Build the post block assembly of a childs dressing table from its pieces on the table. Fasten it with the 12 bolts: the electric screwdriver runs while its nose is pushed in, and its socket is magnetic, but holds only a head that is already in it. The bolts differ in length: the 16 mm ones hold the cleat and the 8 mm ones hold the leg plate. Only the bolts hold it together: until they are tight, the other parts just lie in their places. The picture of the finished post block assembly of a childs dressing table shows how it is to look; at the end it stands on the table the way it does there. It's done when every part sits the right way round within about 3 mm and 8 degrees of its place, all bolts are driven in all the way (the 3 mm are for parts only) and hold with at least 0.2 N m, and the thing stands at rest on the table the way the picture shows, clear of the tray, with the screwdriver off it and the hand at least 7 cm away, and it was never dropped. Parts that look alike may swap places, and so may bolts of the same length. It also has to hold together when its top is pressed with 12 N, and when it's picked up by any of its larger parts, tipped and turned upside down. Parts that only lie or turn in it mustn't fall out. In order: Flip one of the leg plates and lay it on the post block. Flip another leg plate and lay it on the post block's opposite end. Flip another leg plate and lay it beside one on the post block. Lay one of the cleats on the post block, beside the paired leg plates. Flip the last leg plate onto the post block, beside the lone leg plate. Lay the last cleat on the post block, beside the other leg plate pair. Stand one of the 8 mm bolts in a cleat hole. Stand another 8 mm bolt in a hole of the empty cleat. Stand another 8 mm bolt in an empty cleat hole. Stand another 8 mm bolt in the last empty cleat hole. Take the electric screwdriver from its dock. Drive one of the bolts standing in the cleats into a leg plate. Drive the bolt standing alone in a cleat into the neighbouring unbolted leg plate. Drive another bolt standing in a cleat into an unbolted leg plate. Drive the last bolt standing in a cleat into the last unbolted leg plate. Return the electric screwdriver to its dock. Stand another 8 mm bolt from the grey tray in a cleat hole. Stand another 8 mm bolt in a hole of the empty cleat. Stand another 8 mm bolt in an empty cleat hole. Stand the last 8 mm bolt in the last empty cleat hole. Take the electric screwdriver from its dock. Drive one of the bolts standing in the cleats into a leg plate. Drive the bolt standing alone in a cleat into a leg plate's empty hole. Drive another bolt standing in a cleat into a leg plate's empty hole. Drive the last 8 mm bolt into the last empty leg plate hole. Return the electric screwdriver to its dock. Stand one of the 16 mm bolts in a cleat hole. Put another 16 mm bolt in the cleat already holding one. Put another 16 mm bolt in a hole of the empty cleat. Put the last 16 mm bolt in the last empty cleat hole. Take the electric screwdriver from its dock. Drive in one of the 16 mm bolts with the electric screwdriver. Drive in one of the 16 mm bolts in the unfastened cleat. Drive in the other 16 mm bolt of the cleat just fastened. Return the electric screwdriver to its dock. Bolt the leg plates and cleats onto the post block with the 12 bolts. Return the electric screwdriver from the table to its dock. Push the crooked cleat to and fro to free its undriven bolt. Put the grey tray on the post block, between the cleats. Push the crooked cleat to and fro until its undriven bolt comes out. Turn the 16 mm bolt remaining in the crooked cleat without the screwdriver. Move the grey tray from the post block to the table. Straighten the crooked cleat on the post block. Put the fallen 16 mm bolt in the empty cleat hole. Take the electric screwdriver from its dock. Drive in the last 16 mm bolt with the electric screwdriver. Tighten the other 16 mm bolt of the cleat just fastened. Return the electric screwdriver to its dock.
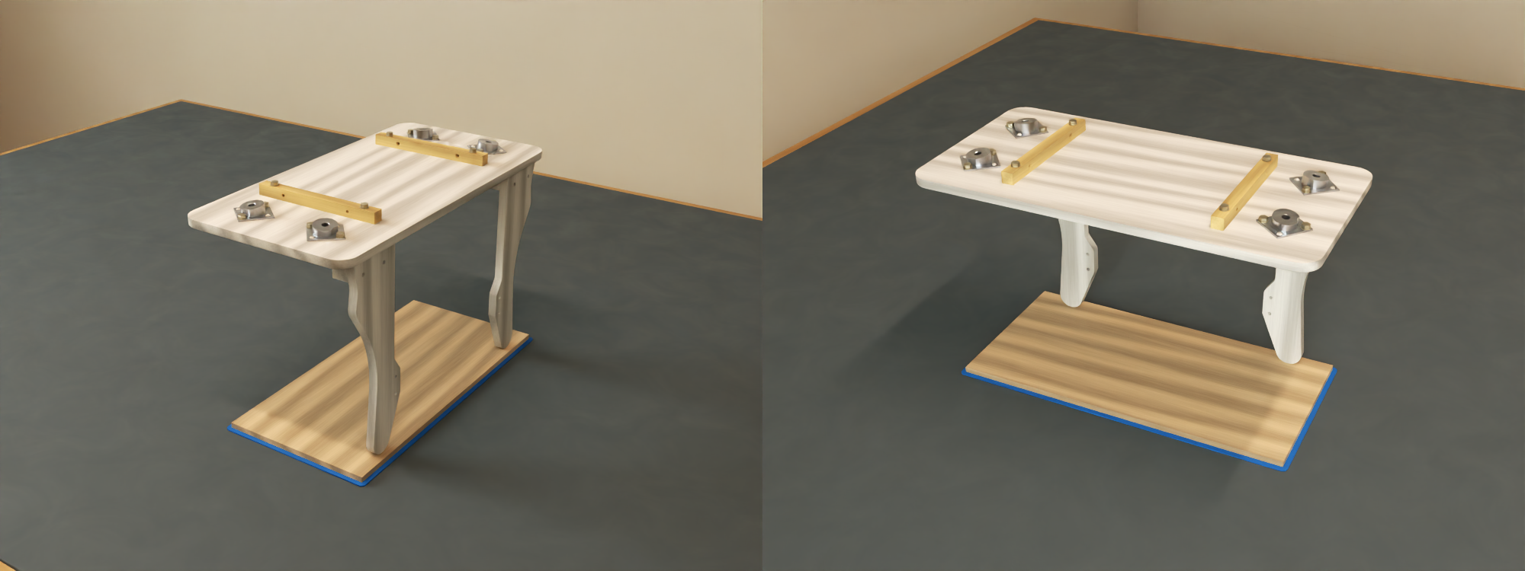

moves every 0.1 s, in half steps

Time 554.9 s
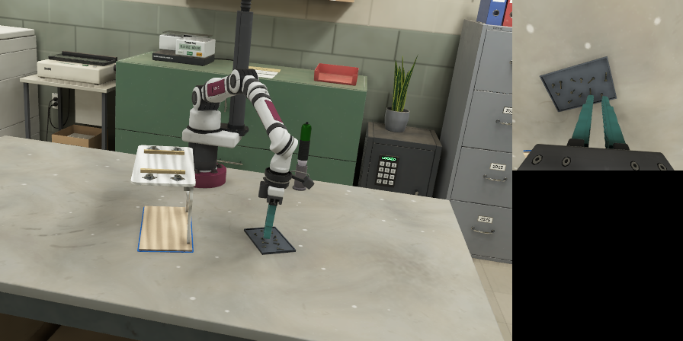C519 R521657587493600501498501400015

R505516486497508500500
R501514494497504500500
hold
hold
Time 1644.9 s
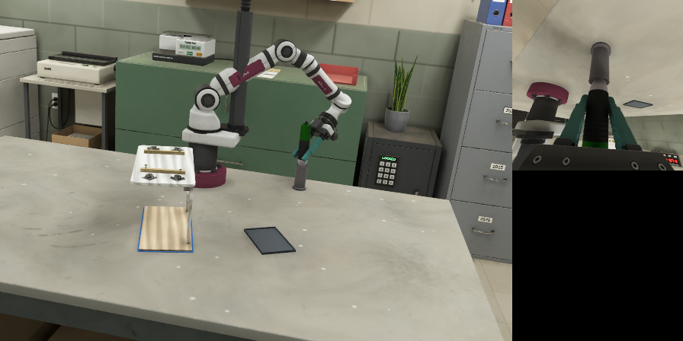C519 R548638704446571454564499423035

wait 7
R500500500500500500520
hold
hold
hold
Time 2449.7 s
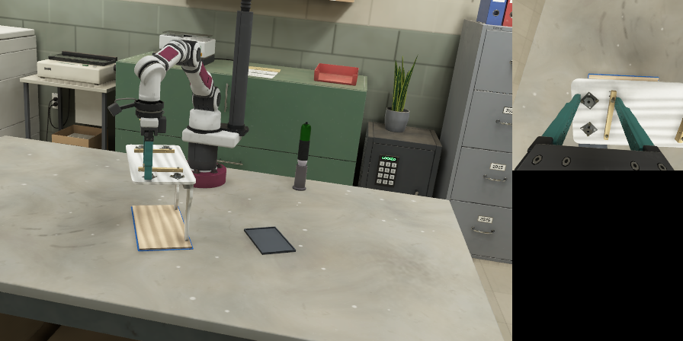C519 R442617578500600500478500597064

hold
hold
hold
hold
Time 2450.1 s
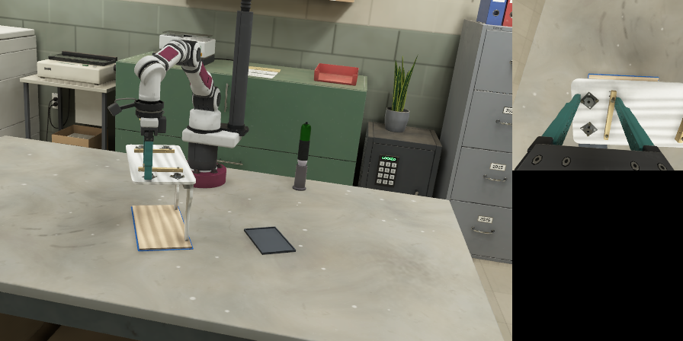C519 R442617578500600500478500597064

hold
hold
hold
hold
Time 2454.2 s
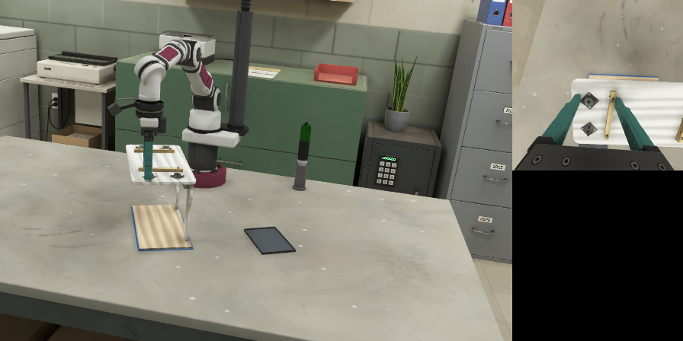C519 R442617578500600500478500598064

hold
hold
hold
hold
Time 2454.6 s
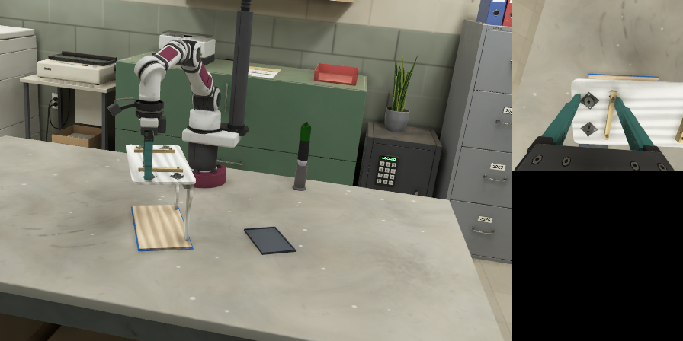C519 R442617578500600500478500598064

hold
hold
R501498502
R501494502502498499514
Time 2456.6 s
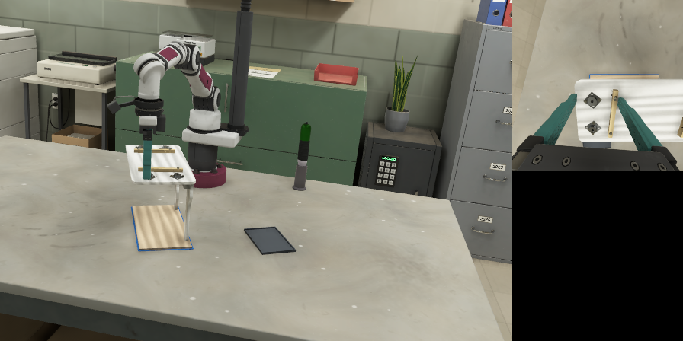C519 R442616576500600500482500598078

R500510500
hold
R500502500
hold
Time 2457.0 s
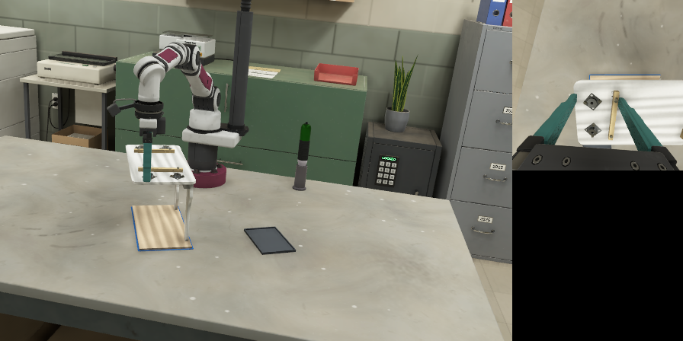C519 R442618576500600500482500598078

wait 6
R500500500500500500479
hold
hold
R500500497500500500500
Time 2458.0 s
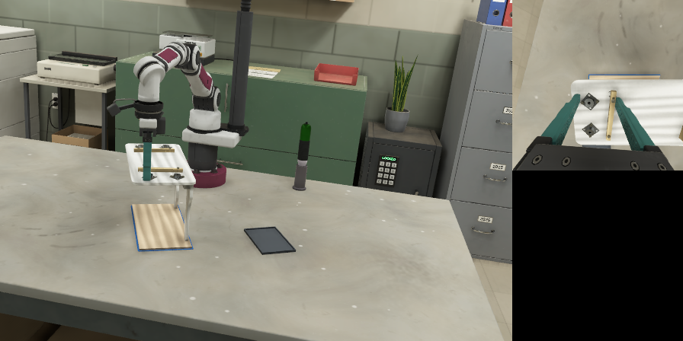C519 R442618577500600500482500598064

hold
hold
hold
hold
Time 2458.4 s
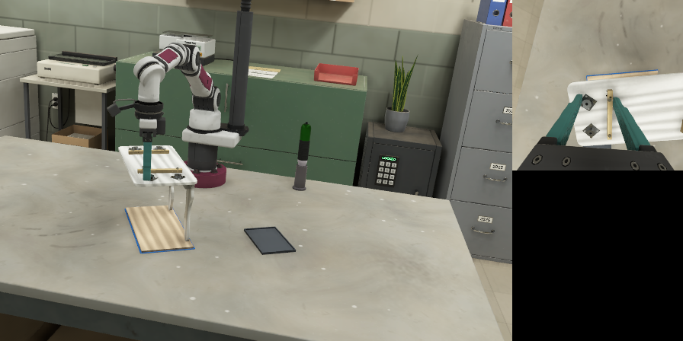C519 R442618576500600501482499598058

hold
hold
hold
hold
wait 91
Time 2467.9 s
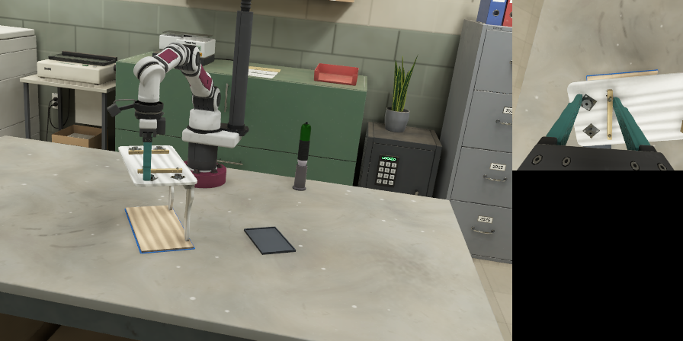C519 R442618576500600501482499598058

hold
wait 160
R500500500500500500520
hold
R499500498
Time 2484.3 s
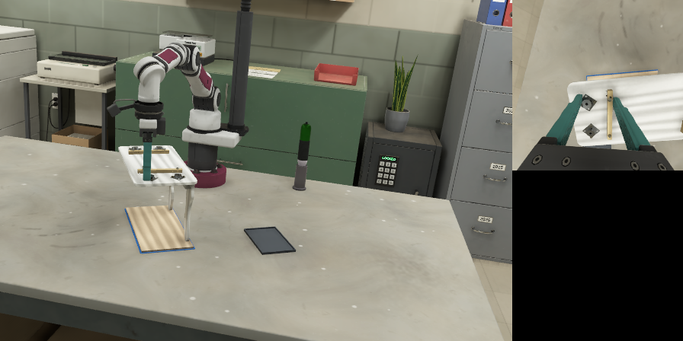C519 R442618576500600501482499598059

hold
R498500501
hold
hold
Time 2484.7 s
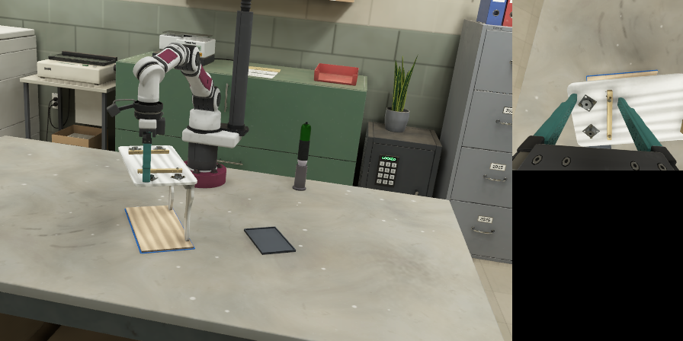C519 R442618576500600501482499598078

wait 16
R500496500
R500490500
R500482500
R500476500
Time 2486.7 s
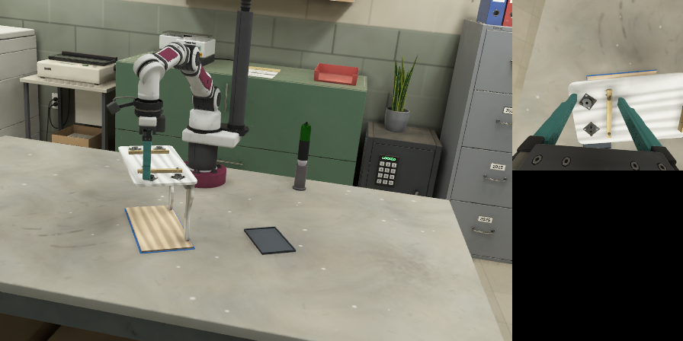C519 R442616576500600501482499598078

R500476500
R500482500
R500488500
R500496500
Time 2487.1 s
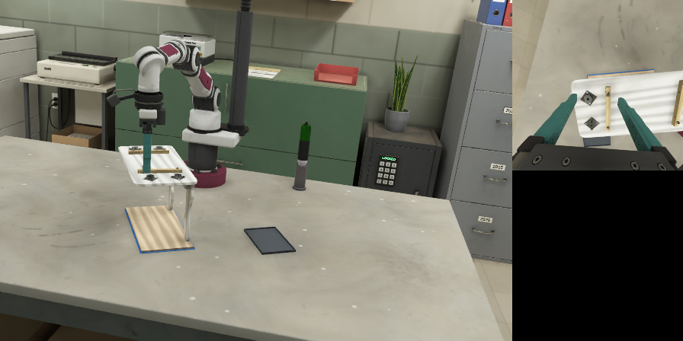C519 R442612576500600501482499598078

hold
hold
hold
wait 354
R500500500500494500500
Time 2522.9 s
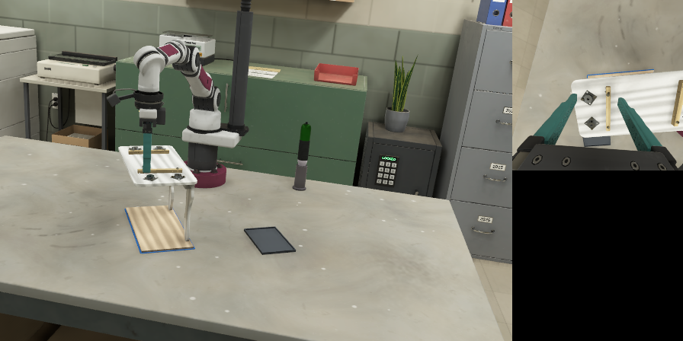C519 R442612576500600501482499598078

R500500500500486500500
R500500503500476500500
R500502503500468500500
R500502503500470503500
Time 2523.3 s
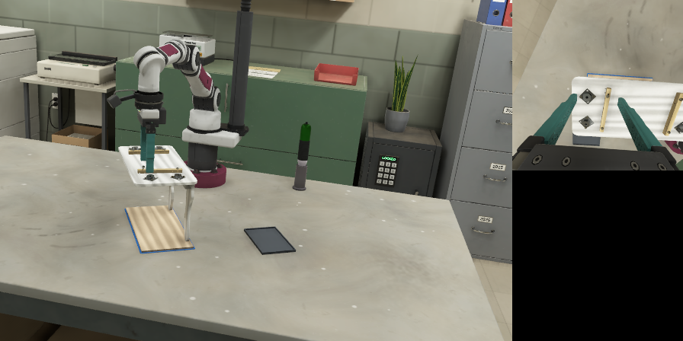C519 R442612577500600501464499593078

R500502503500476503500
R498500501500484500500
hold
hold
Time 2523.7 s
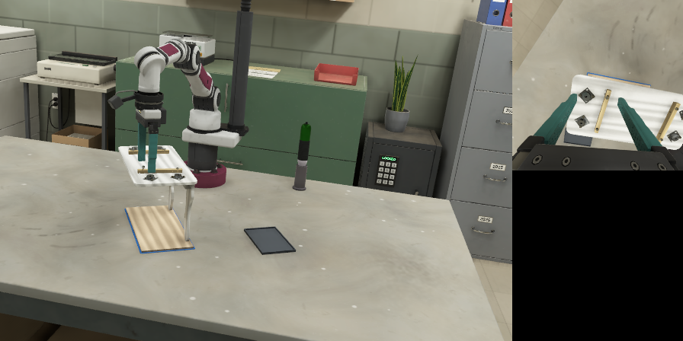C519 R441612577499600501455499589078

hold
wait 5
R501500502500500500460
R500500500500500500460
R500500500500500500460
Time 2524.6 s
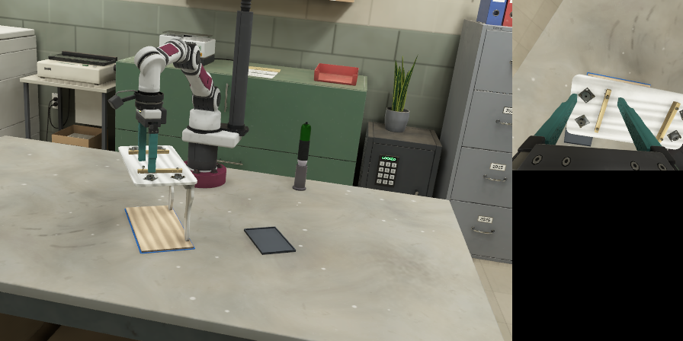C519 R442612577499600501456499590069

R500500500500500500460
R500500500500500500460
R500500500500500500460
R500500500500500500463
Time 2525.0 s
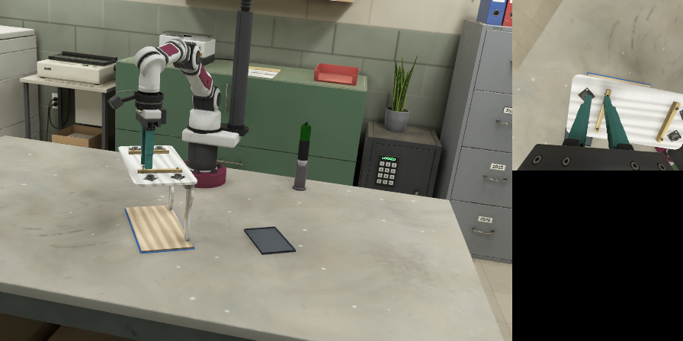C519 R442612577499600501456499590015

hold
hold
hold
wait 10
R500506500
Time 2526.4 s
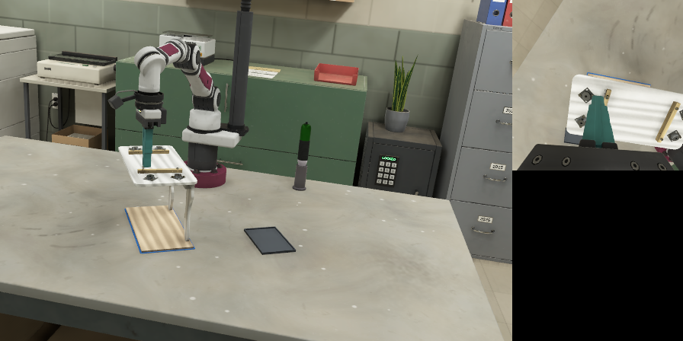C519 R442612577499600501456499590000

R500512500
R500518500
R500518500
R500516500
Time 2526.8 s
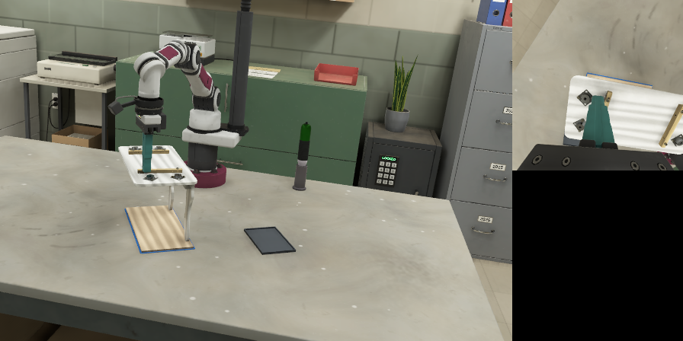C519 R442616577499600501456499590000

R500512500
R500508500
R500506500
hold
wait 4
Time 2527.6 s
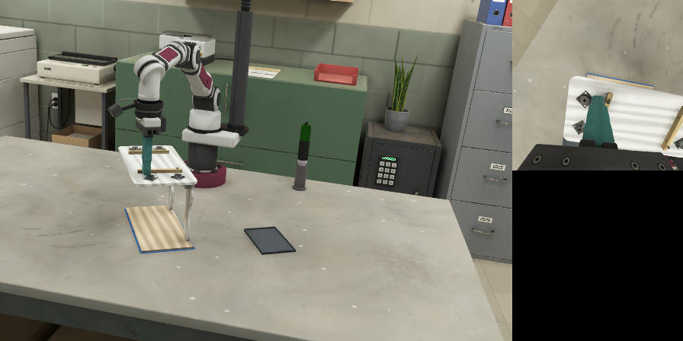C519 R441617577499600500456499590000

hold
hold
hold
R500502500500500500522
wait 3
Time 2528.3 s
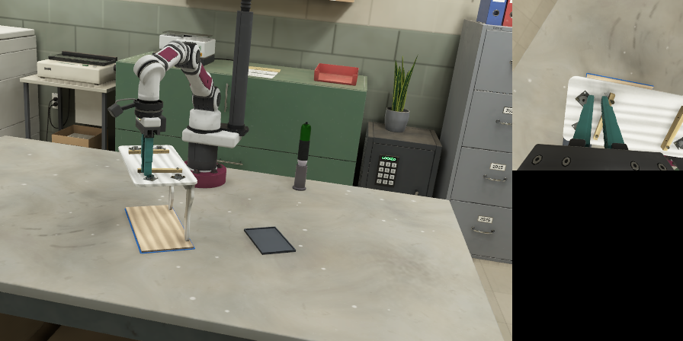C519 R441617577499600500456499590014

R502504499
hold
hold
hold
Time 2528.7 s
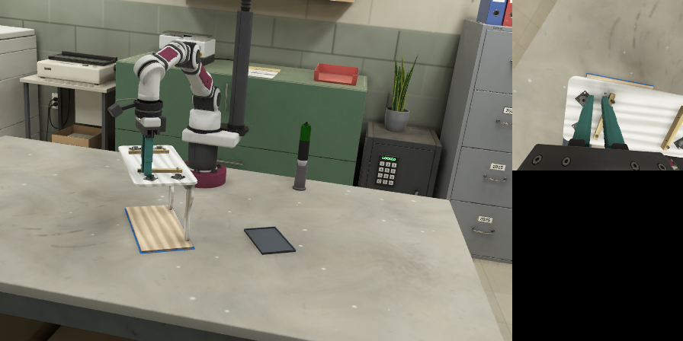C519 R441617577499600500456499590014

hold
hold
hold
hold
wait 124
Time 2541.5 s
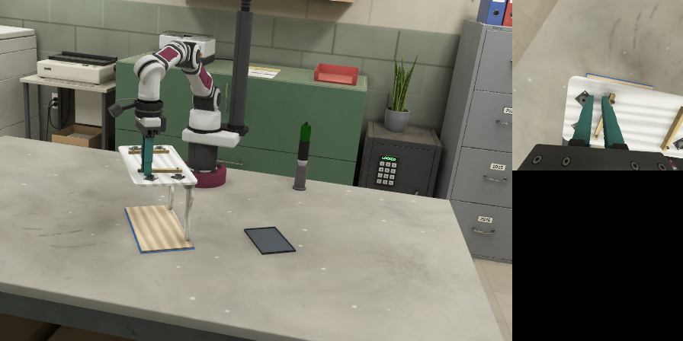C519 R441617577499600500455499589014

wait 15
R502504499500500500492
hold
hold
hold
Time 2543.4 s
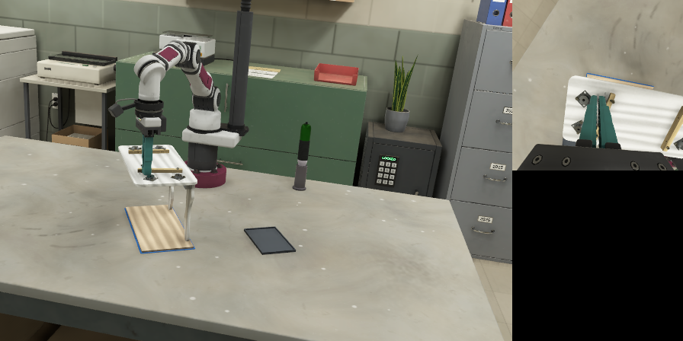C519 R442617577499600500455499589003

hold
hold
hold
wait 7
R500502500
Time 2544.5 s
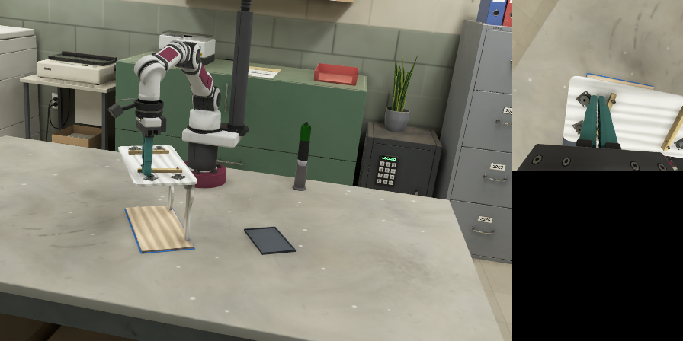C519 R442617577499600500455500589003

R500494500
R499486498
R500476497500502500500
R500474497500506500500
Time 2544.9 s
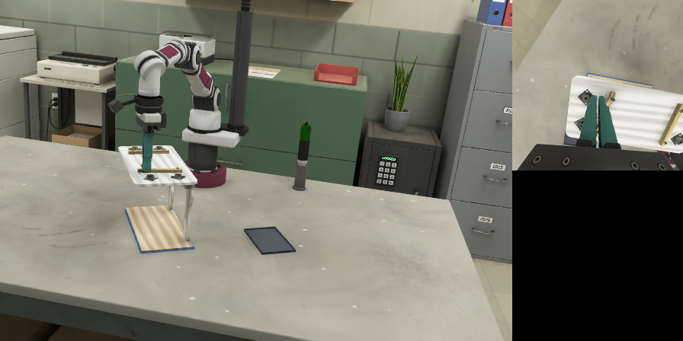C519 R442614577499600500456499590003

R502482493500508500500
R504492492500508500500
hold
hold
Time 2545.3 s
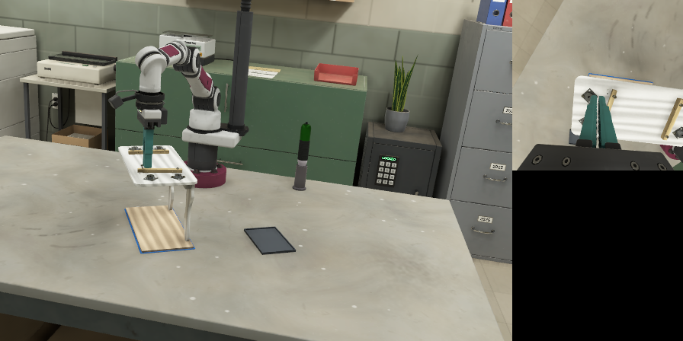C519 R442612576499600500460500592003

hold
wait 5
R499500498500500500540
R499500498500500500540
R500500500500500500540
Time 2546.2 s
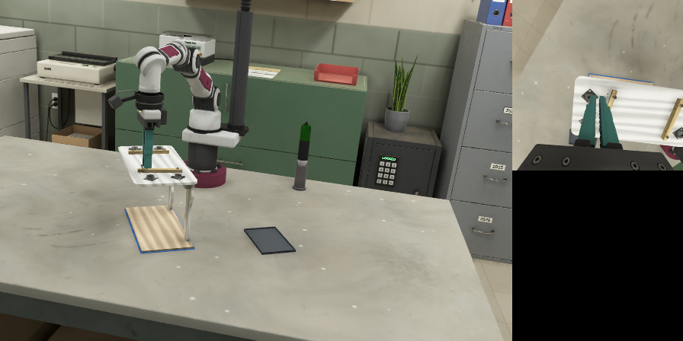C519 R442612575499600500460500592005

R500500500500500500540
R500500500500500500540
R500500500500500500540
R500498500500500500530
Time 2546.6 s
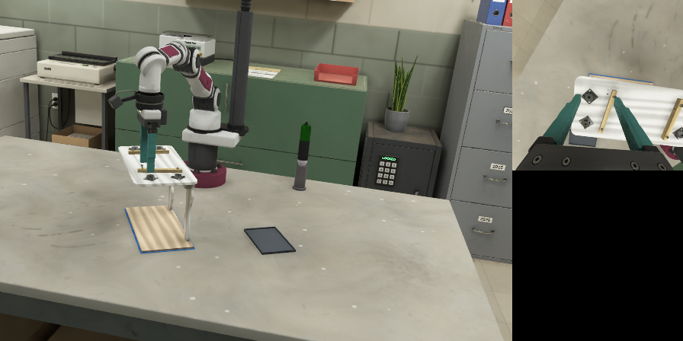C519 R442612575499600500460500592063

hold
R500500500
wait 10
R500502500
R500506500
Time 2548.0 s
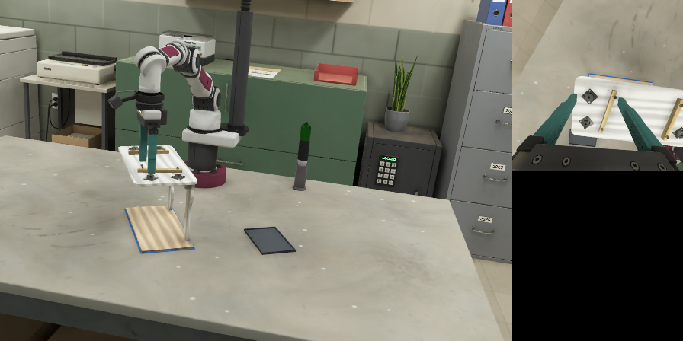C519 R442612575499600500460499592079

R500512500
R501518502
R501522502
R500518500
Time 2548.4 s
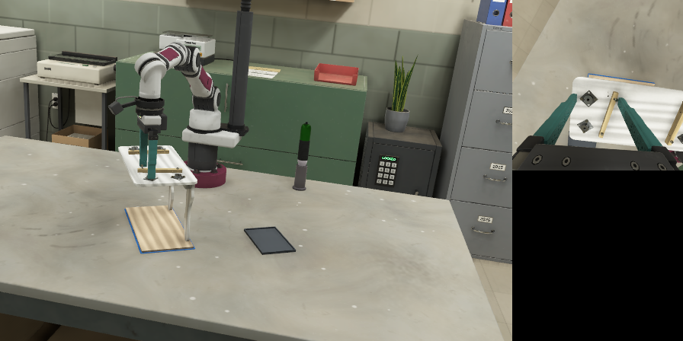C519 R442616576499600500460499592079

R499512498
R500508500
R500506500
hold
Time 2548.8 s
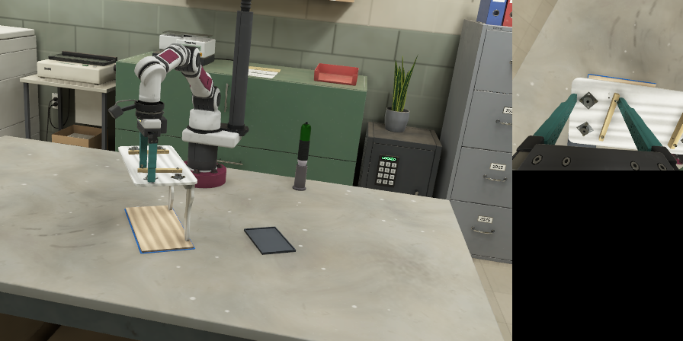C519 R442618576499600500460499592079

hold
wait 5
R500500500500500500483
hold
hold
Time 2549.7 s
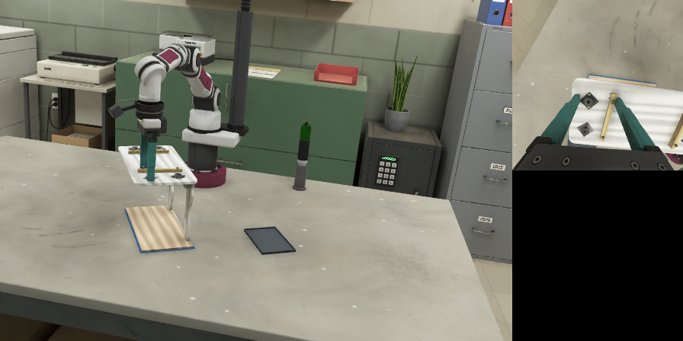C519 R442617575499600500460500592066

hold
hold
hold
R498500501500500500506
